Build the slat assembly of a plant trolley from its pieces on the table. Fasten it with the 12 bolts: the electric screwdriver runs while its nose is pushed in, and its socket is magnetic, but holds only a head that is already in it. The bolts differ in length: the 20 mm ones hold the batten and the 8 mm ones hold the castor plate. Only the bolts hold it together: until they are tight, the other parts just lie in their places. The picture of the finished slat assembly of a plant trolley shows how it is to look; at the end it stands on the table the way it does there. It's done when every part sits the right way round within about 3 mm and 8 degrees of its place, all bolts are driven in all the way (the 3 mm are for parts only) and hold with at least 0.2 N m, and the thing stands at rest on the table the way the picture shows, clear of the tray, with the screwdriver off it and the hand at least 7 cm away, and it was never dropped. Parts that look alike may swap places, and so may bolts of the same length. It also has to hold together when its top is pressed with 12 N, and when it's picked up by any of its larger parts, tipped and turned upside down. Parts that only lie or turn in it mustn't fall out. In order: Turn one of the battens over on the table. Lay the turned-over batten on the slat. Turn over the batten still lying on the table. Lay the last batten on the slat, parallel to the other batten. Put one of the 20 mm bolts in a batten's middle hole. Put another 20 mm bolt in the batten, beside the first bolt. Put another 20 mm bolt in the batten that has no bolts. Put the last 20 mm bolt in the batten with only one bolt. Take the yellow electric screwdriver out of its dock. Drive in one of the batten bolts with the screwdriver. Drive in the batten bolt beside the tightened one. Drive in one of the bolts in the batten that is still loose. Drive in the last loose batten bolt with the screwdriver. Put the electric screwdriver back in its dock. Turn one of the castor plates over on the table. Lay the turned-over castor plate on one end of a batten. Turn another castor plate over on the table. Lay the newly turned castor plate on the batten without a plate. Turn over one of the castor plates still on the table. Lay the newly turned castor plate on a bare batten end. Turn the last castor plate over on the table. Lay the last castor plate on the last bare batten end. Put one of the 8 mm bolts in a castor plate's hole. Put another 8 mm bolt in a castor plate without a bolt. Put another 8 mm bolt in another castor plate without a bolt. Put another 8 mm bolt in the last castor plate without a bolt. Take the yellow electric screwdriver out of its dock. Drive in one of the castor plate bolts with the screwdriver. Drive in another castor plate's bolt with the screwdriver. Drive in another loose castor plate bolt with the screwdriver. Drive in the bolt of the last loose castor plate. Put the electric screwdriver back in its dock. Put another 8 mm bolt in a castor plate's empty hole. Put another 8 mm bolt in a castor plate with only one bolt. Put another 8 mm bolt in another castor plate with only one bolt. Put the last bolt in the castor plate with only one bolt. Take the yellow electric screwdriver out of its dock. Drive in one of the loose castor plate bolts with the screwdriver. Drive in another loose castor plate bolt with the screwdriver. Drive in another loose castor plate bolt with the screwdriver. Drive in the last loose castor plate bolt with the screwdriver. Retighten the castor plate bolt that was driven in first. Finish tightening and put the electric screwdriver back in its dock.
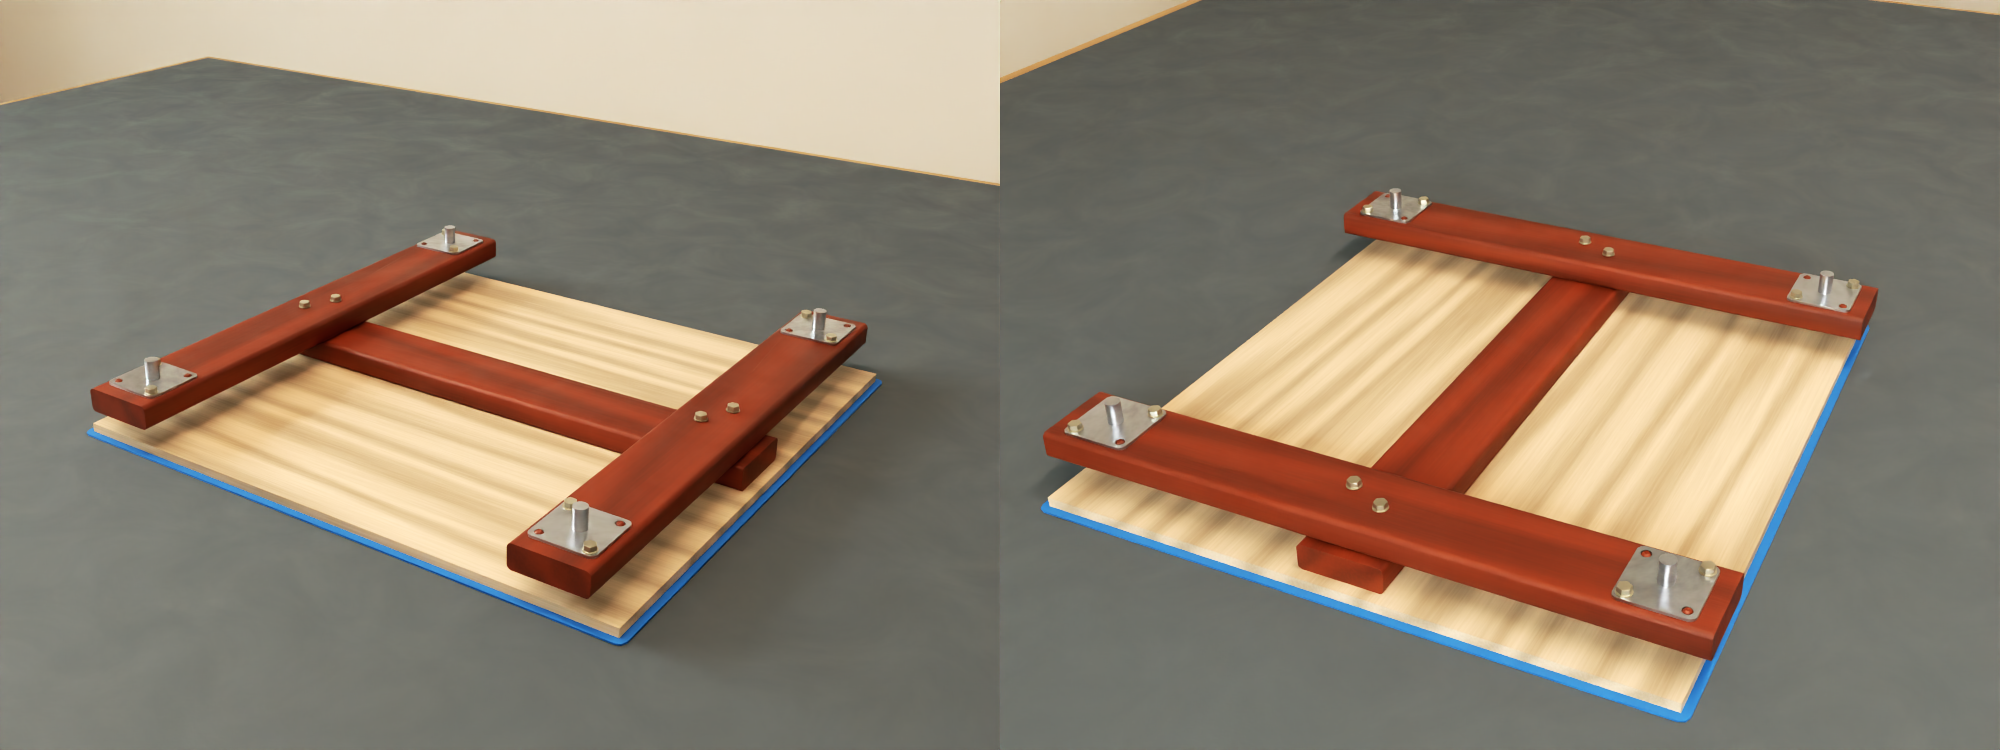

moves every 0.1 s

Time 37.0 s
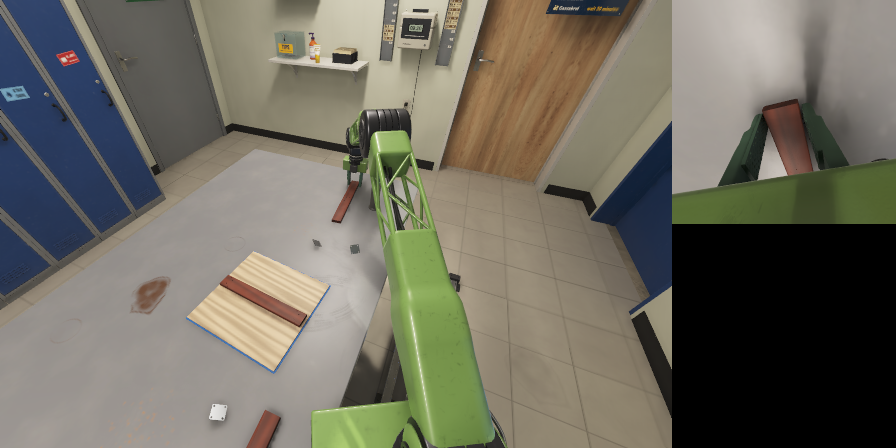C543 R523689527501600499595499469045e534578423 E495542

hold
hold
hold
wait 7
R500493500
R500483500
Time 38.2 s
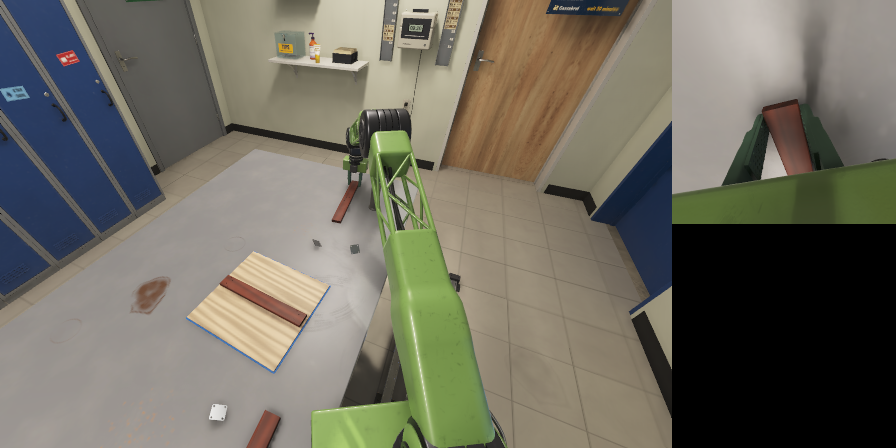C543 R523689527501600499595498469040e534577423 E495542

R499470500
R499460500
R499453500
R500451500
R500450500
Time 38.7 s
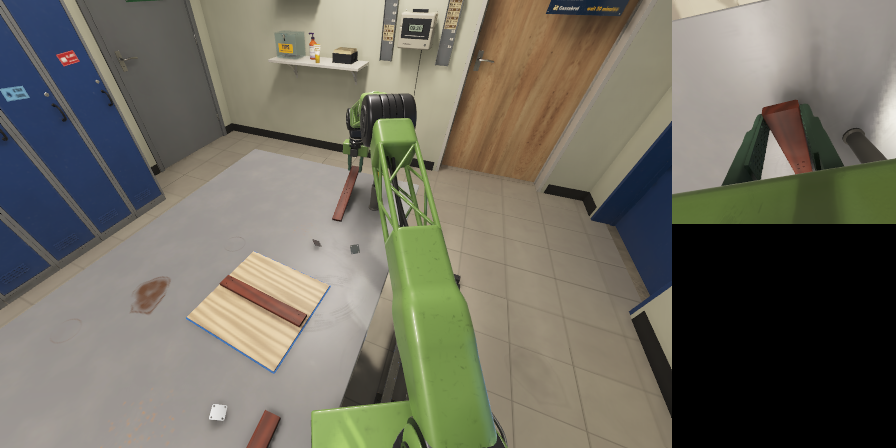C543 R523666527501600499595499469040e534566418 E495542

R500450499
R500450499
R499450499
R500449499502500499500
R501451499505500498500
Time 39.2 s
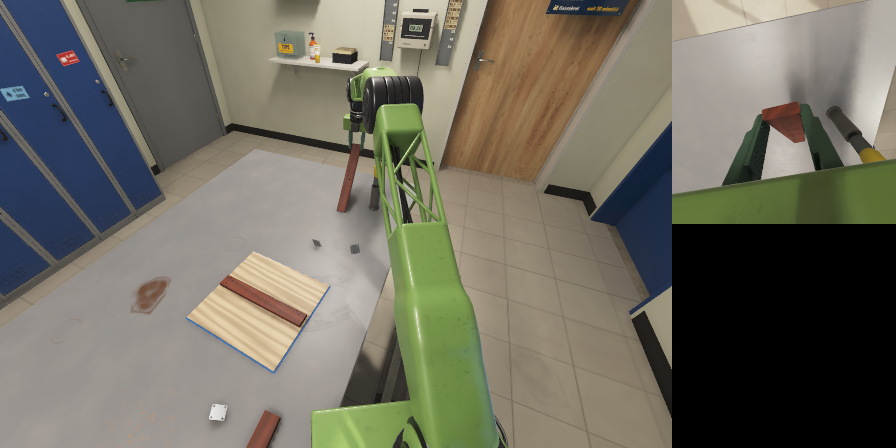C543 R523638526502600500595498469040e534555412 E495542

R501454499509500497500
R500460499513500495500
R500467498516500494500
R500475499517500494500
R500485499517500495500
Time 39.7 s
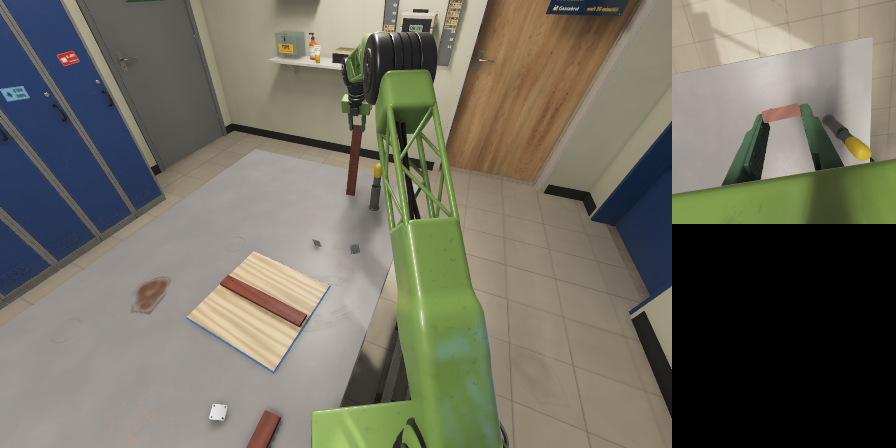C543 R523618526511596525595498468040e532533398 E495542

R499490497517500494500
R499494496518501494500
R498496497517500495500
R499498497514500495500
R499498498511500496500
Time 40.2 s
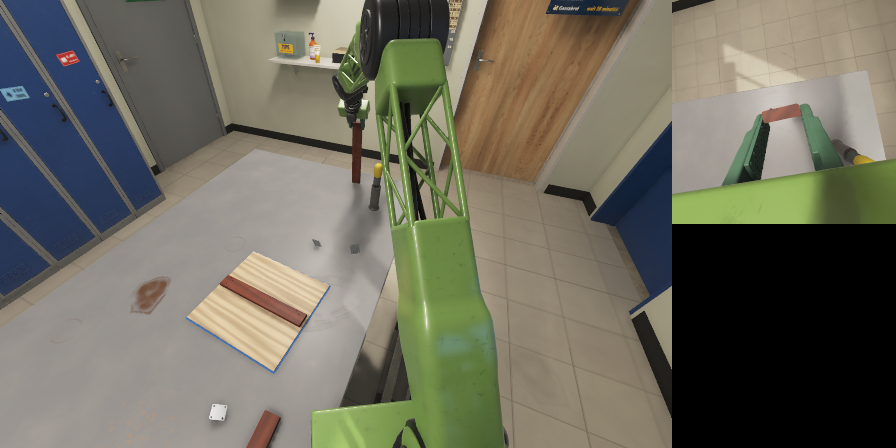C543 R523615524519583552595499467040e529519385 E495542

R499499498509500497500
R500499498508500497500
R499499498507500498500
R500499498506500498500
R500499498506500498500
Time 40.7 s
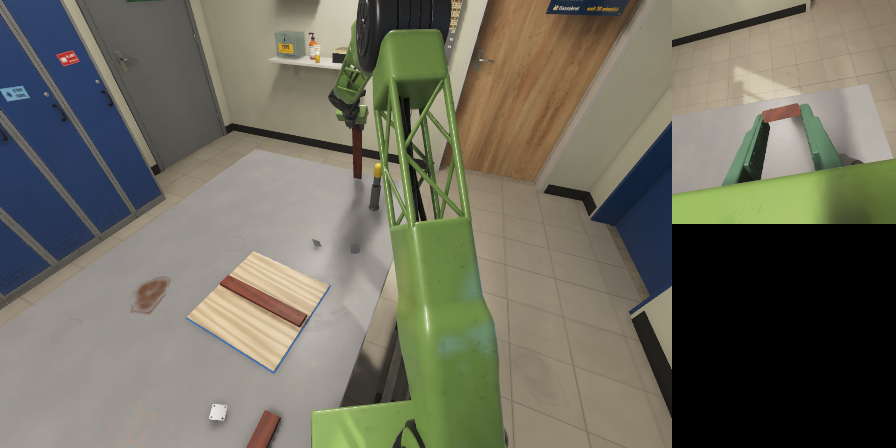C543 R522615523523573565594499467040e527515381 E495542

R499499498506500498500
R499499499504500499500
hold
hold
R500499500
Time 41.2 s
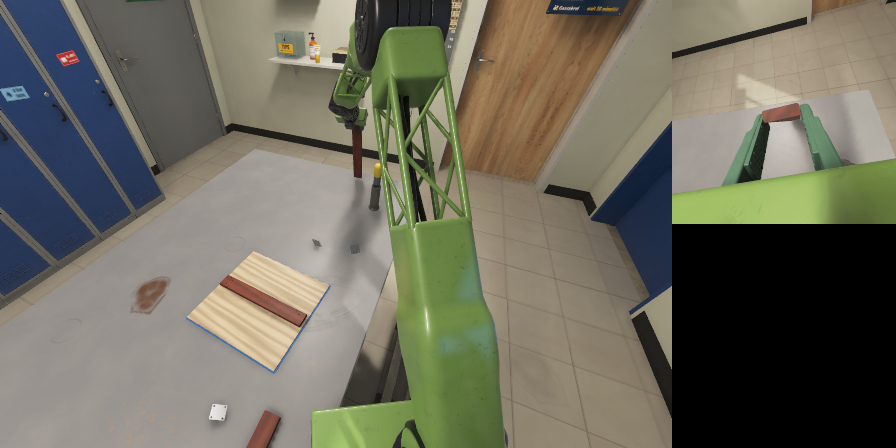C543 R522615522525568569594499467040e526515380 E495542

hold
hold
hold
hold
hold
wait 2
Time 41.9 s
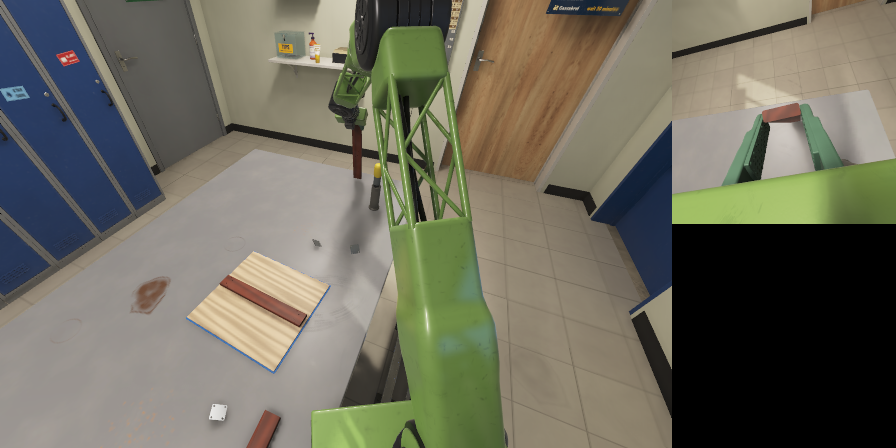C543 R522614522525568569594499467040e526515380 E495542

R499501497
R497506490
R493510482
R490515472
R488518463
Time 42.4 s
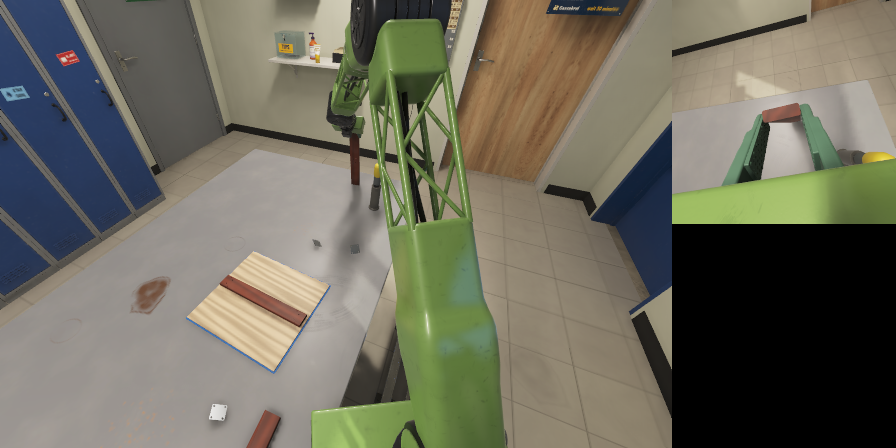C543 R519620512525567570594499467040e525512377 E495542

R488520458
R487524458
R488527460
R489529462497500500500
R489532463493500502500
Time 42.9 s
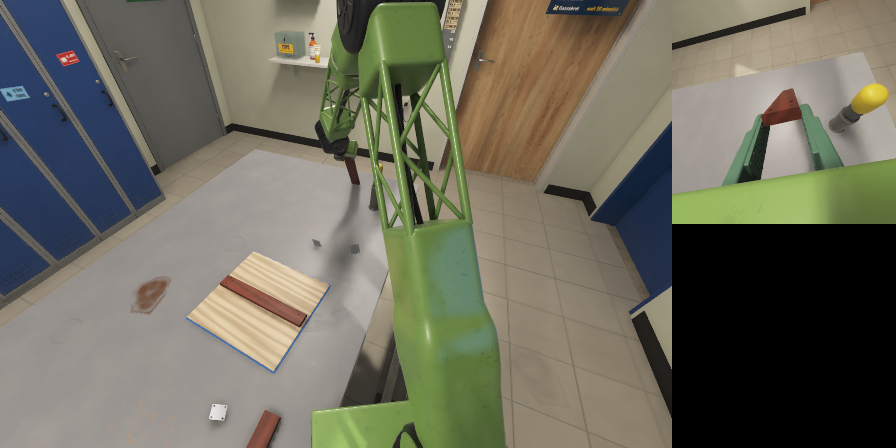C543 R512632490524568569595499468040e520506369 E495542

R490531466489501503500
R492526475489501503500
R493522482490500503500
R495520483491500503500
R495518484491500503500
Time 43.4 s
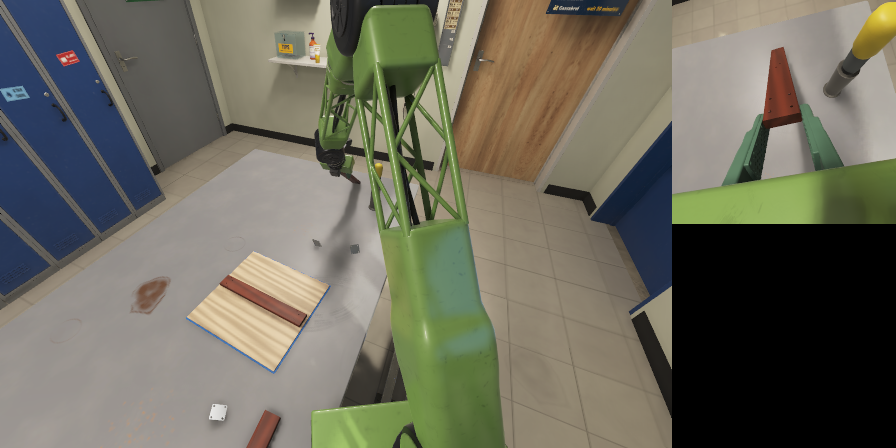C543 R508644478521580557594498467040e517507370 E495542

R495519485491500503500
R495520486491500503500
R495520486491500503500
R495520487491500503500
R496521488491500503500
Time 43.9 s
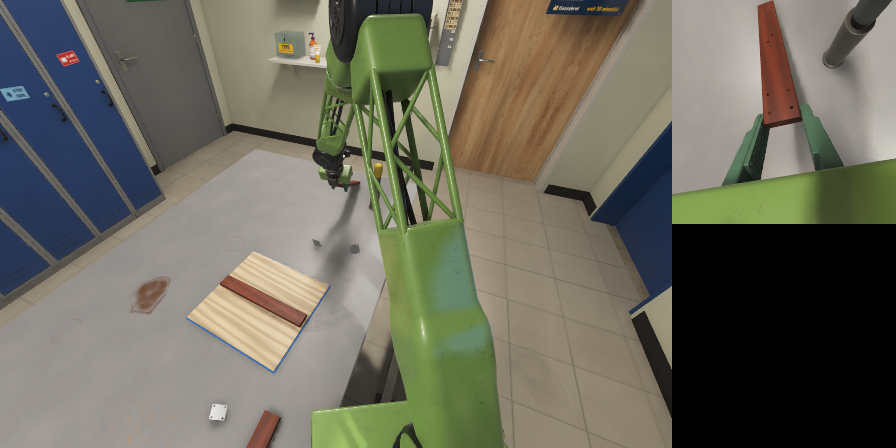C543 R505656470516590541595498468040e517510373 E495542

R497521489491500503500
R497521489491500503500
R497521490491500503500
R498522491491500503500
R498522492492500503500
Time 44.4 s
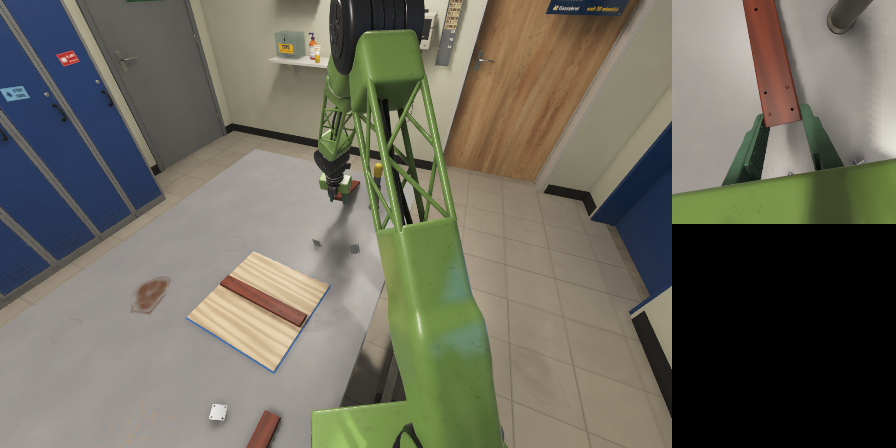C543 R503668464511596526595498468040e516516379 E495542

R498522492492500503500
R498522492491500503500
R498526493489500503500
R497529494489500504500
R497527495490500504500
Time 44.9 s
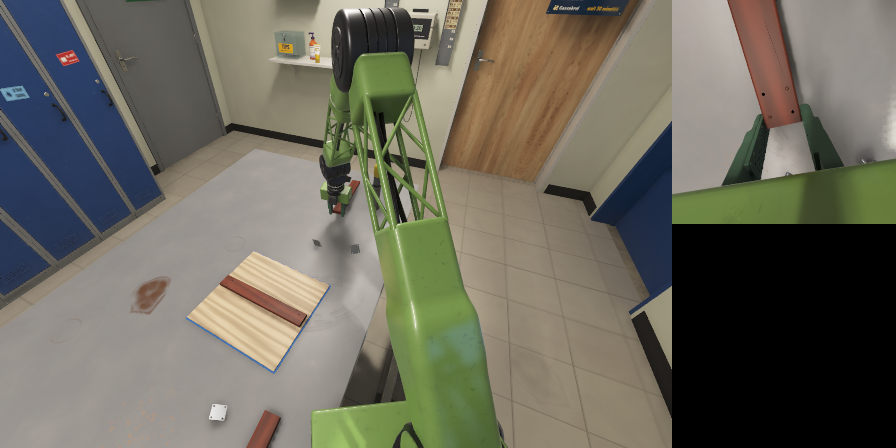C543 R502682461504600507595498468040e517525389 E495542

R498522495491500503500
R499518497494500502500
R500512499496500501500
R500509499
R500507500
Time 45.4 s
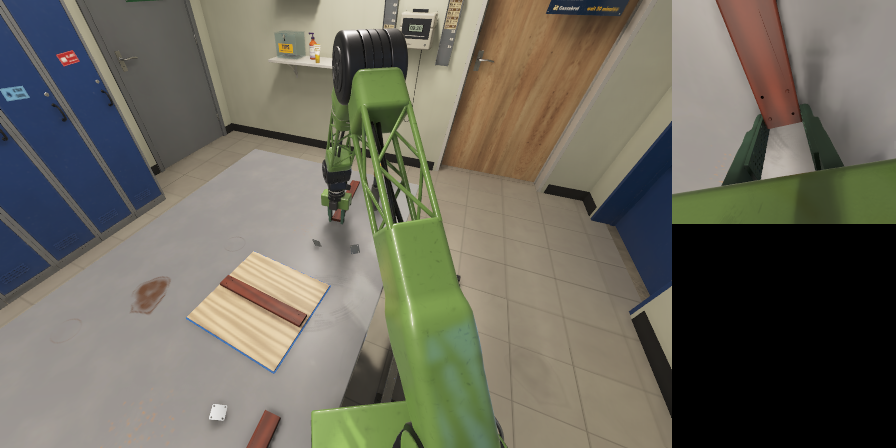C543 R501690459502600498595498468040e517533395 E495542

hold
hold
hold
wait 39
R500501500500500500507
hold
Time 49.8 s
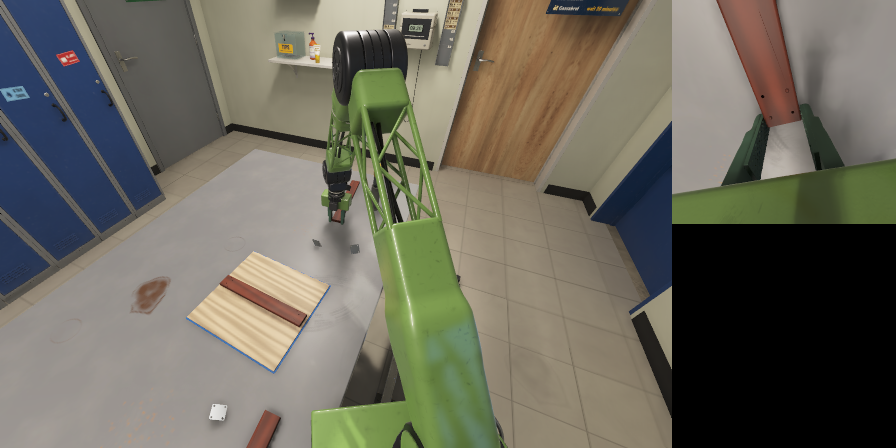C543 R501690460502600499595498468046e517533395 E495542

hold
hold
R500498500500500500507
R500490500
R501484506499500500503
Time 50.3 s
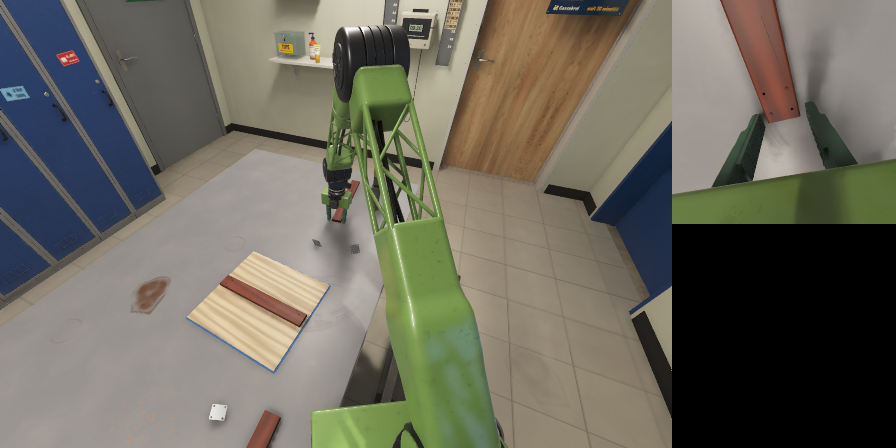C543 R502688460501600499595498468053e517532394 E495542

R504481517
R508484528500500500503
R511488535
R513493540
R515497542
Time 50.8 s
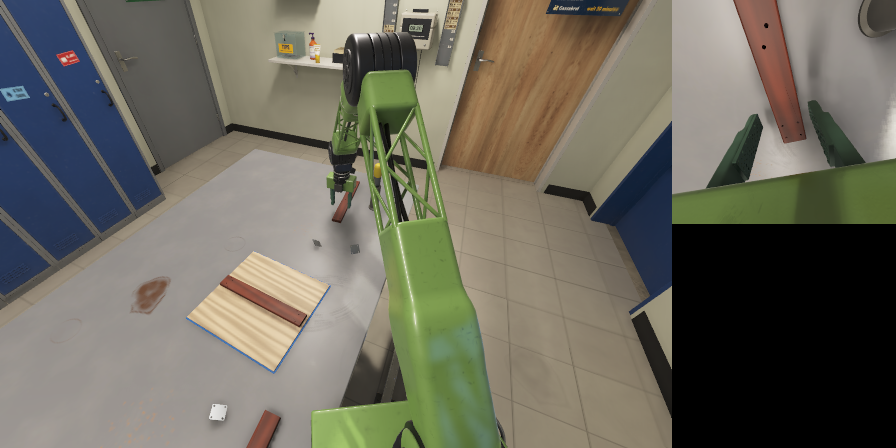C543 R507680478501600498595498468061e522534397 E495542

R514499540
R511503536
R509504528500500500504
R507505520
R504503512
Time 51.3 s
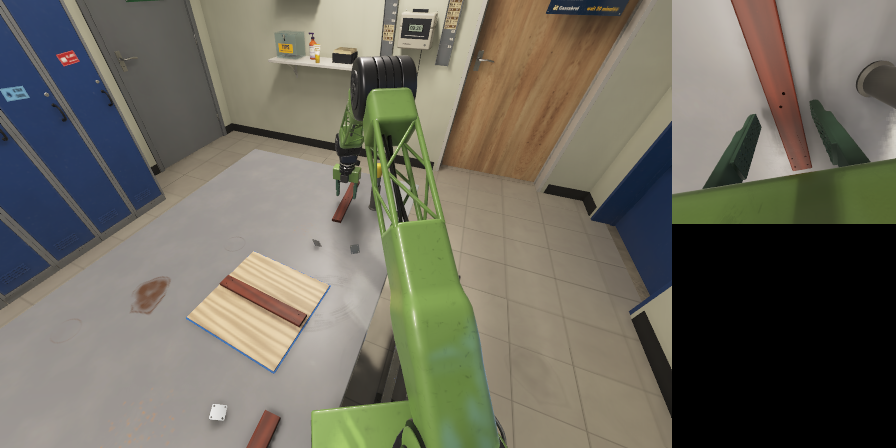C543 R512681494501600498595498468065e526545406 E495542

R501502504501500500497
hold
hold
hold
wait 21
R500502501500500500492
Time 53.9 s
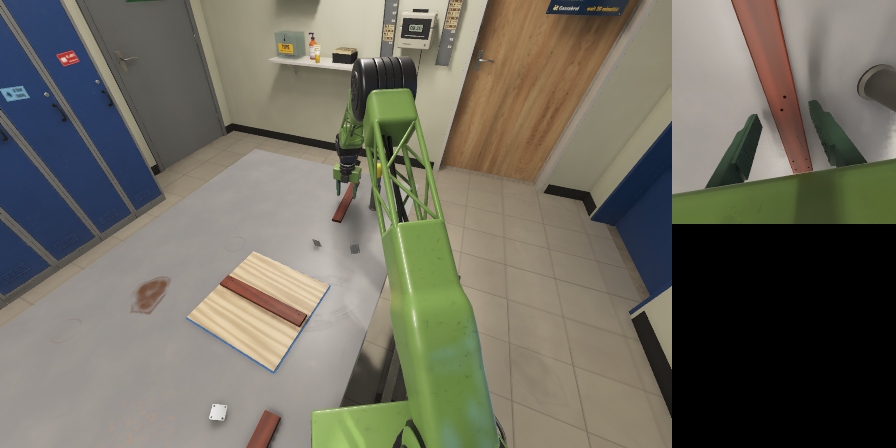C543 R512681494501600499595498468062e527546406 E495542

R501507504
R502511505500500500492
R502513504
R502512502500500500497
R501511501
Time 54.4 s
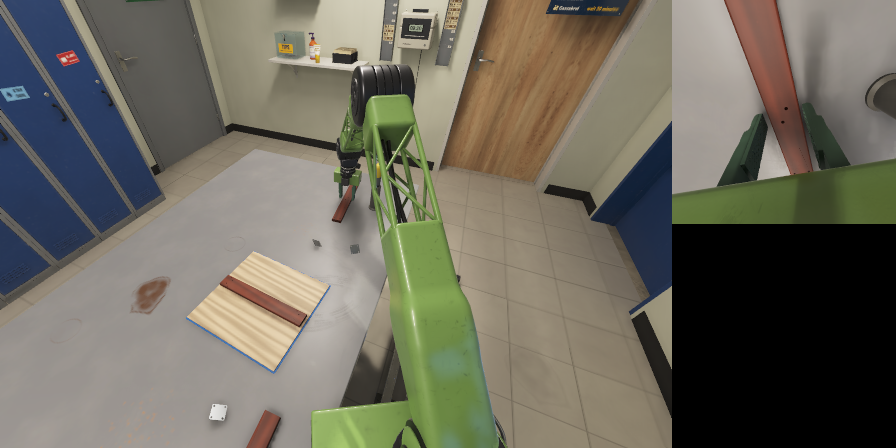C543 R513686496501600498595498468046e527550409 E495542

R500508500
hold
hold
hold
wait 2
R500501500
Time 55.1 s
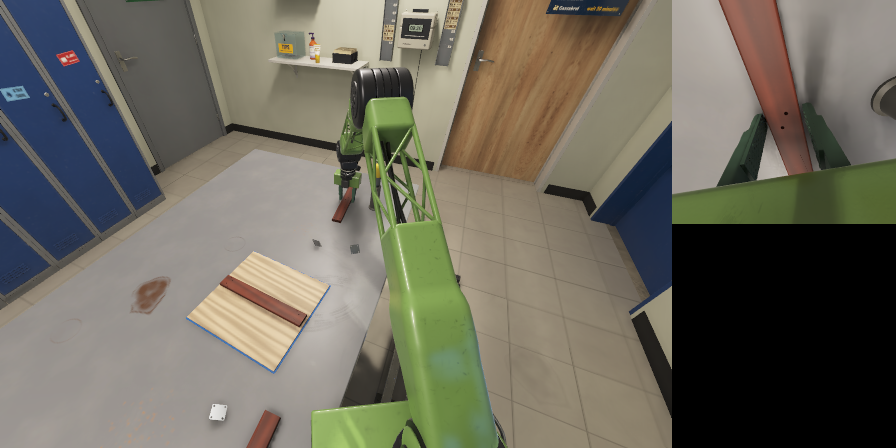C543 R513689496501600498595498468047e527551410 E495542

R500502500500500500483
hold
hold
hold
hold
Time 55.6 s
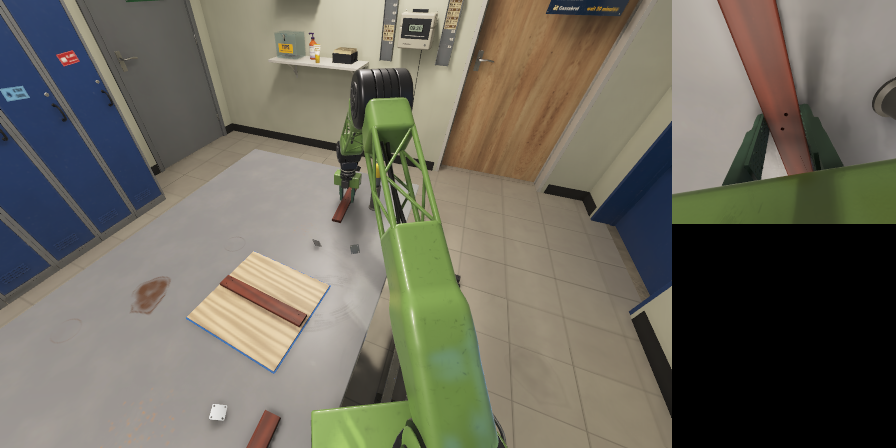C543 R513690496501600498595498468040e527552410 E495542

hold
hold
R500495500
R500489500
R501482500
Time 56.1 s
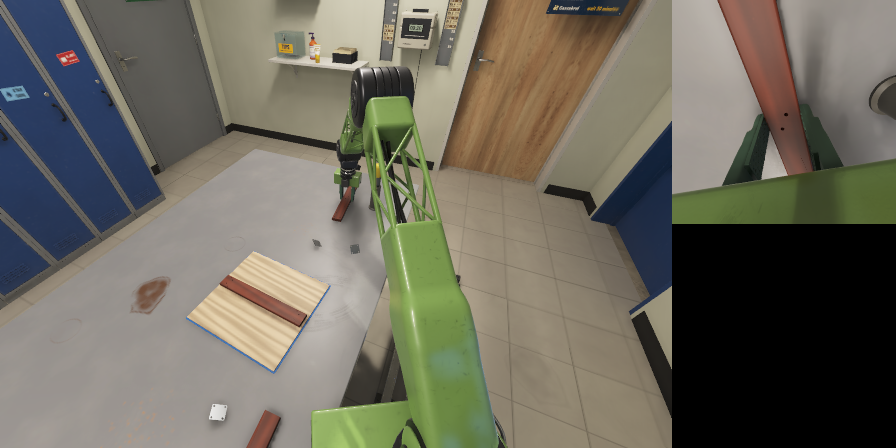C543 R513688496501600498595498468040e527550409 E495542

R501478500
R501480499
R500485499
R500491500
hold
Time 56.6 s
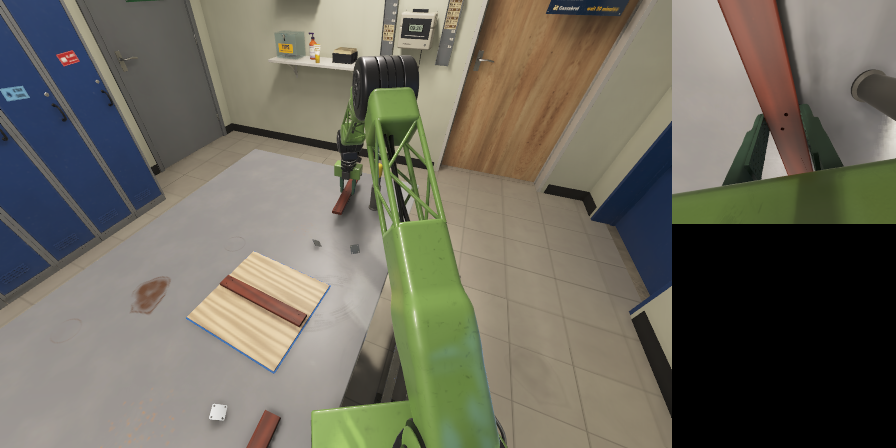C543 R514678496501600499595498468040e527545406 E495542

hold
hold
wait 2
R500498500
R500491500
R499482500
